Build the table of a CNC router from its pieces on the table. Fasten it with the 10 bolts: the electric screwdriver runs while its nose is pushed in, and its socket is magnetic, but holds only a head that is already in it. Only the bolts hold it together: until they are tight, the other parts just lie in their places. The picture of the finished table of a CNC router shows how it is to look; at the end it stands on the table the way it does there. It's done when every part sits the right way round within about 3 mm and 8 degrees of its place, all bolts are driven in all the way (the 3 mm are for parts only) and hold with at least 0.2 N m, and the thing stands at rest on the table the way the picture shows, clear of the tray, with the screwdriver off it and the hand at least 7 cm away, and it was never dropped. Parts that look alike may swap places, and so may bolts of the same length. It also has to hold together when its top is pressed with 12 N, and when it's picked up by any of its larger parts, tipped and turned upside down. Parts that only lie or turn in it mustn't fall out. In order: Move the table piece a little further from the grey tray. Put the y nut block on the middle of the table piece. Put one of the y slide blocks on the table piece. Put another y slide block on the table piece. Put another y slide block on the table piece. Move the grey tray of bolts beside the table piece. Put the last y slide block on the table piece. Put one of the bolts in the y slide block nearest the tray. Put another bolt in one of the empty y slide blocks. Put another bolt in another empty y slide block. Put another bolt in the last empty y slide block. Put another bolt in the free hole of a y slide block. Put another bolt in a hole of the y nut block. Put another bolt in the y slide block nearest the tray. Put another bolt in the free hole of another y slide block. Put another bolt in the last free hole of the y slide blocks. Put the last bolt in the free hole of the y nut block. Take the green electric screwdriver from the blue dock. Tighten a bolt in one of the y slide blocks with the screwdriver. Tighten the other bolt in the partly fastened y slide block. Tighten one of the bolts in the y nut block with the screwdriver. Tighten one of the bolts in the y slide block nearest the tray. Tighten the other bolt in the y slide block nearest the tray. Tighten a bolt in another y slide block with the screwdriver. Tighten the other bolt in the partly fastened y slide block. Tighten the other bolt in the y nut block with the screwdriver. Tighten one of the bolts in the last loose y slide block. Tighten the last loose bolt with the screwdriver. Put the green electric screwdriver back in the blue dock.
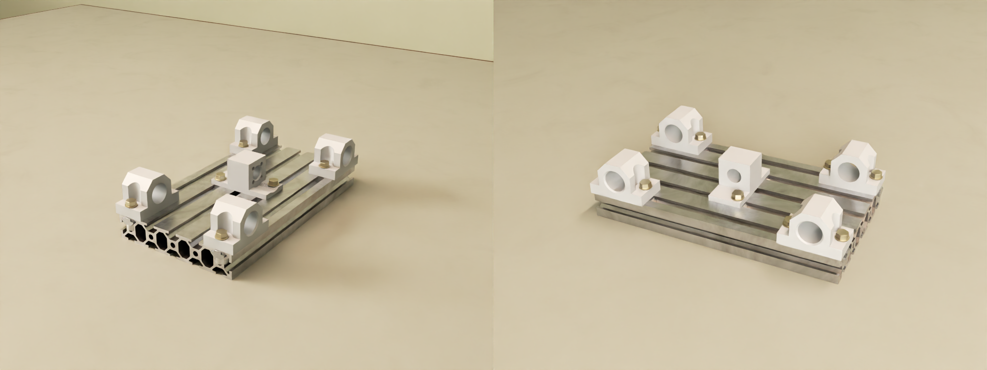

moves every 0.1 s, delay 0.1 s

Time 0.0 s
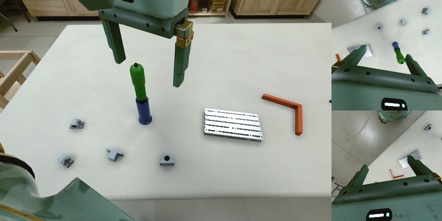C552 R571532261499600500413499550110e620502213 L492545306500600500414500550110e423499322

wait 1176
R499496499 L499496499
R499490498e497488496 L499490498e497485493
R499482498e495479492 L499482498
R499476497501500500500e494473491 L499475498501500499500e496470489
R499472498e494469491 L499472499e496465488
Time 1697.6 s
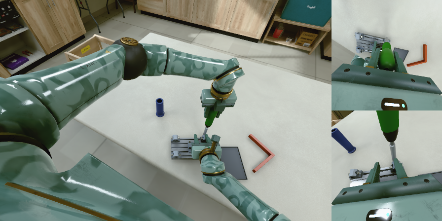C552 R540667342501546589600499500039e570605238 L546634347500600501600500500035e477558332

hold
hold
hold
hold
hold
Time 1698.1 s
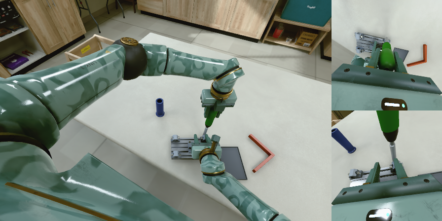C552 R540667342501546589600499500039e570605238 L546634347500600501600500500035e477558332

hold
hold
hold
hold
hold
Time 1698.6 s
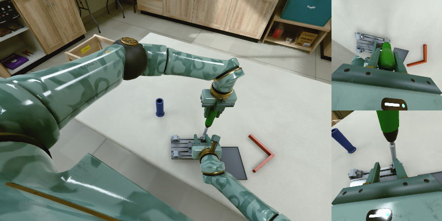C552 R540667342501546589600499500039e570605238 L546634347500600501600500500035e477558332

hold
hold
hold
hold
hold
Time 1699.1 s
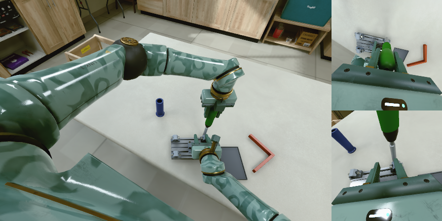C552 R540667342501546589600499500039e570605238 L546634347500600501600500500035e477558332

hold
hold
hold
hold
hold
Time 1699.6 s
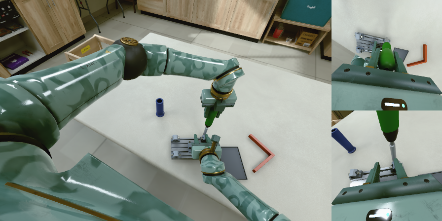C552 R540667342501546589600499500039e570605238 L546634347500600501600500500035e477558332

hold
hold
hold
hold
hold
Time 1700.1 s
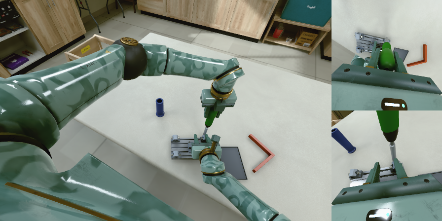C552 R540667342501546589600499500039e570605238 L546634347500600501600500500035e477558332

hold
hold
hold
hold
hold
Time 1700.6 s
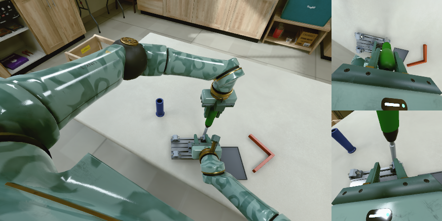C552 R540667342501546589600499500039e570605238 L546634347500600501600500500035e477558332

hold
hold
hold
hold
L500498500
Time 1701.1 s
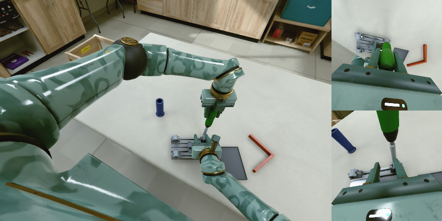C552 R540667342501546589600499500039e570605238 L546634347500600501600500500035e477558332

L500492500
L500485500
L499479499
L499476499
L499475500
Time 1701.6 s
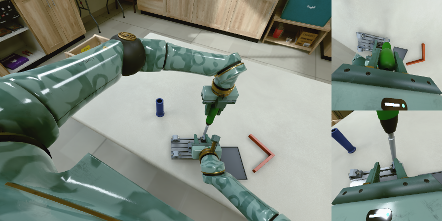C552 R540667342501546589600499500039e570605238 L546628347500600501600500500035e476555334

L500476500
L509482495
L519489490
L522501488
L519512489
